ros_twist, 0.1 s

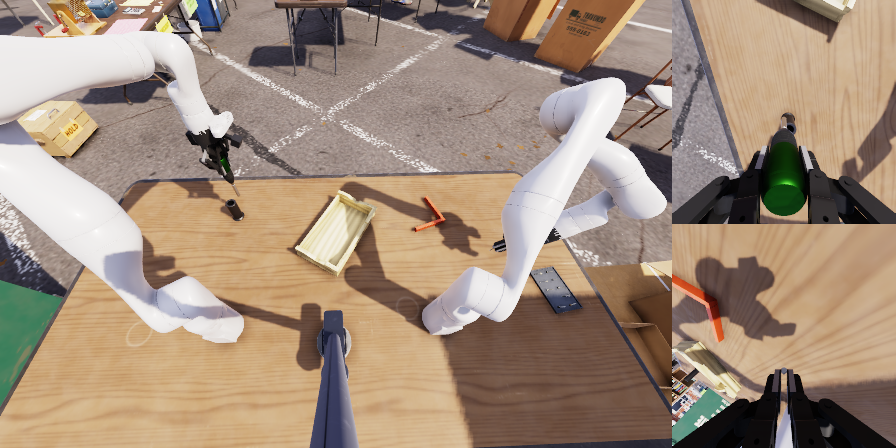R 262 -567 865, 2 59 -80, -73 -54 -42, 6. L 492 336 1037, 0 0 -100, -98 18 0, 33. Camera -90 -2 1573, 54 -2 -84, -3 -100 0

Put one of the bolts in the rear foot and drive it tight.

right_twist: {linear: {x: 0.143, y: 0.158, z: 0.031}, angular: {x: -0.22, y: -0.53, z: 0.35}}
right_gripper: {position: 0.000}
left_twist: {linear: {x: 0.000, y: -0.011, z: -0.021}, angular: {x: 0.00, y: 0.00, z: 0.00}}
left_gripper: {position: 0.000}
